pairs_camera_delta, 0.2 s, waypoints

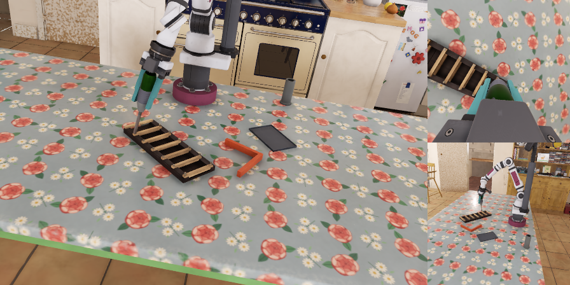R -205 -119 1128, -40 85 35, -86 -48 18, 37. Camera 644, 12 -85 -51

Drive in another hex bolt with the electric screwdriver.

position x=+10 y=+3 z=-2 rotation rx=+1.2 ry=-2.1 rz=+3.3 grip=-36
